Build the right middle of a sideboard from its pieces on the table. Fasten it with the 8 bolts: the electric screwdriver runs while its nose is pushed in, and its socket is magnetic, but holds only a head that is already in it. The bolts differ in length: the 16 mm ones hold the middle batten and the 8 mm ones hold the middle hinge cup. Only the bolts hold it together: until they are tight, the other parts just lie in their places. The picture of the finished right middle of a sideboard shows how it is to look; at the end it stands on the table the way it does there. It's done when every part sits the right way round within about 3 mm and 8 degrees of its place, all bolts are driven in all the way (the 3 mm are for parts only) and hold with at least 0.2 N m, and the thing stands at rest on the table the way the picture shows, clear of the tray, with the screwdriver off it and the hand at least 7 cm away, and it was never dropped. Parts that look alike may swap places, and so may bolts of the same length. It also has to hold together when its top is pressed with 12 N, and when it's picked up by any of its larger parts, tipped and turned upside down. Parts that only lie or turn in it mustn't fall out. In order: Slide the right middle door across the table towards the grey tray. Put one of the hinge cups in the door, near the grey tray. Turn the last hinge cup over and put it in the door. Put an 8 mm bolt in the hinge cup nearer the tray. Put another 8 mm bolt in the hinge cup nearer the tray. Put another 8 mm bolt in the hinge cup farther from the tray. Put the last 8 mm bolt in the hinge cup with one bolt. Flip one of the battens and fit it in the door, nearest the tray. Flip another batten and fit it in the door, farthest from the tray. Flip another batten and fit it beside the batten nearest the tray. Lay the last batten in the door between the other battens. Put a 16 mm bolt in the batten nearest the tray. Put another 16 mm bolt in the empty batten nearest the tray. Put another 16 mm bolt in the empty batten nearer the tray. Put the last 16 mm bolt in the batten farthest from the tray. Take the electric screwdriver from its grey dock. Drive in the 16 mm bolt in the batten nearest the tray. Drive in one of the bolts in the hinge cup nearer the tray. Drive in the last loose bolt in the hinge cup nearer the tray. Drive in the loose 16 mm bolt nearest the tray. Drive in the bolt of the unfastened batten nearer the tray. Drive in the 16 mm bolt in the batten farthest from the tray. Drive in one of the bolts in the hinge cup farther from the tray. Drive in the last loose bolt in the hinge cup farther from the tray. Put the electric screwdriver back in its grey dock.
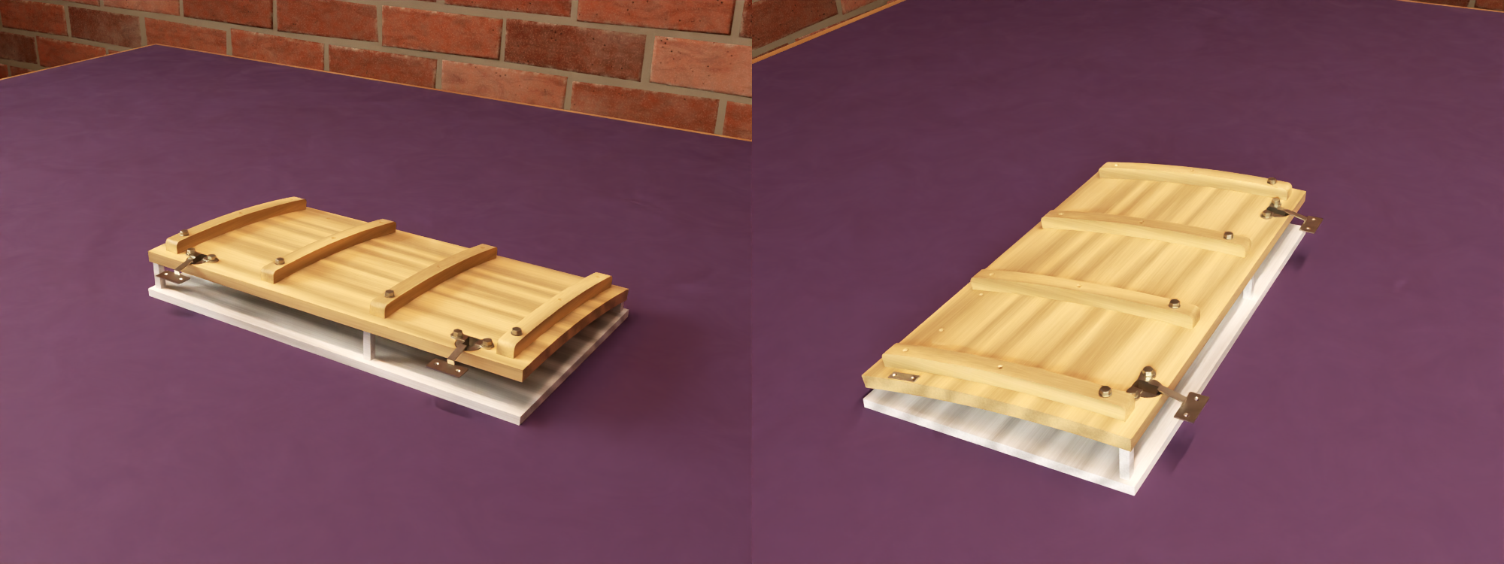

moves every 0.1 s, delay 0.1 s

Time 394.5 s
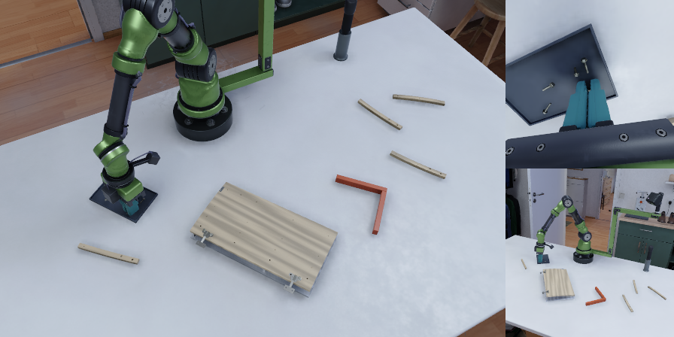C554 R420740393496600496576500435006e449620434

R487494508
R483497510
R483500511
R488503507
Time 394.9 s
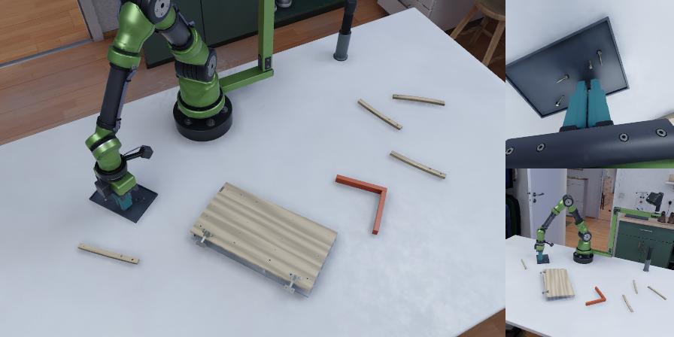C554 R414738397497600496576500435006e446619436

R495506503
R499506501
R500505501
R500503500
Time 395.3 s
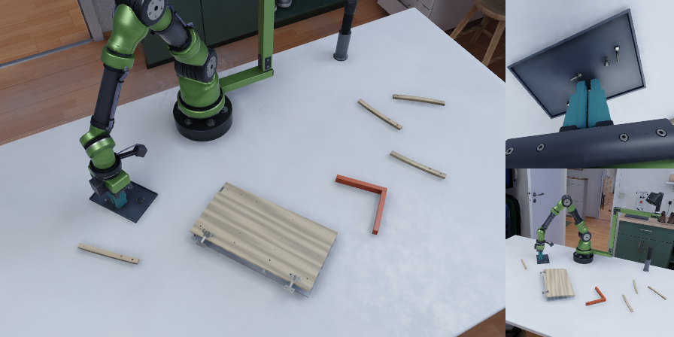C554 R412740398497600496576500435006e445620435

R500501500500500500515
R500501500500500500505
hold
hold
hold
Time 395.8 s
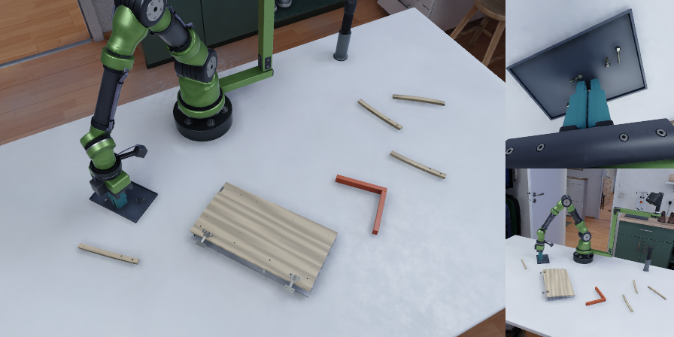C554 R412740399496600496576500435016e445620435

hold
hold
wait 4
Re504501496
hold
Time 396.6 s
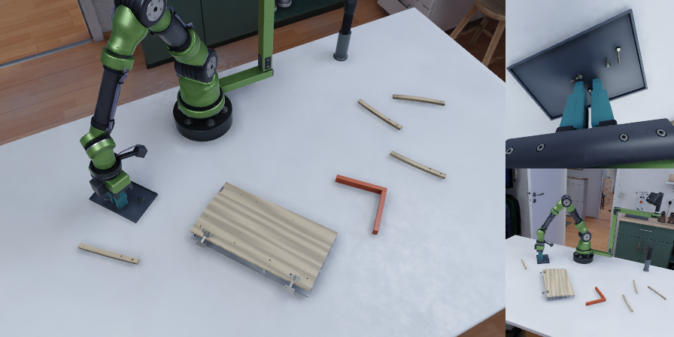C554 R412740399497600496576500435011e446620434

hold
hold
R500498500
R502495500501500499504
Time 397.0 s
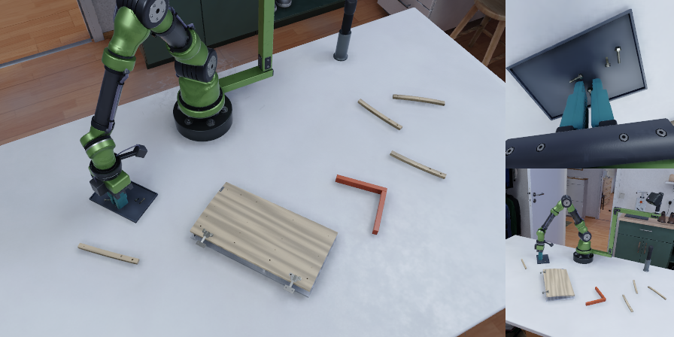C554 R412740398497600496576500435011e446620434

R506489501505499495500
R512485503510499491511
R520484506517499486500
R526486508523498482517
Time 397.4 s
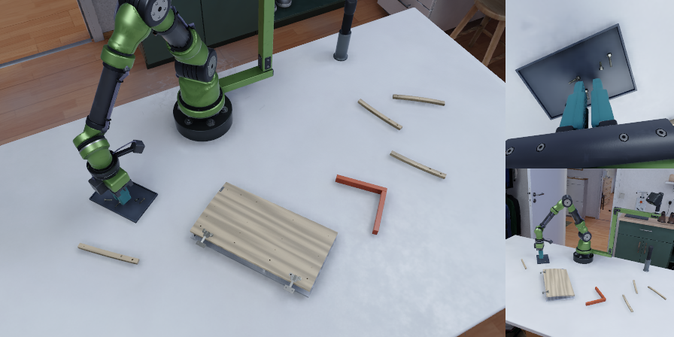C554 R417734400510599512577500436022e447621433

R526493507524498481500
R524500507522498482500
R517503506516498487500
R510504503510499493500
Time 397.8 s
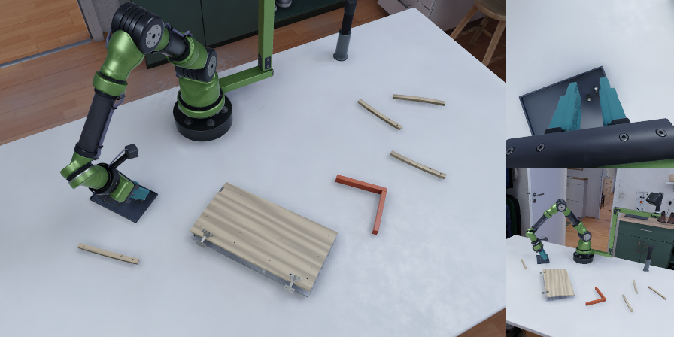C554 R427733403533585541579500438028e443629422

R505503501505500496500
R502501500501500498505
R500500500500500500500
hold
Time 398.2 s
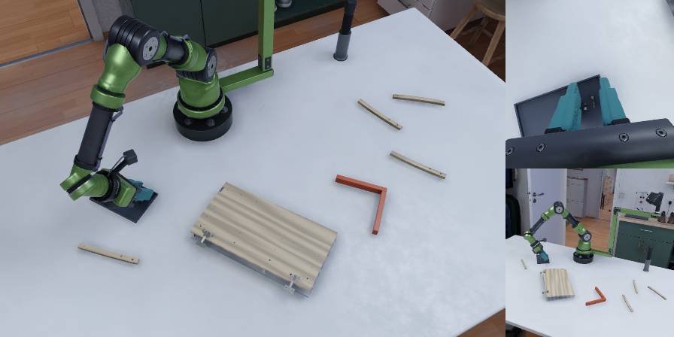C554 R429733403535582545579500439032e442631420

hold
R500500500500500500497
hold
hold
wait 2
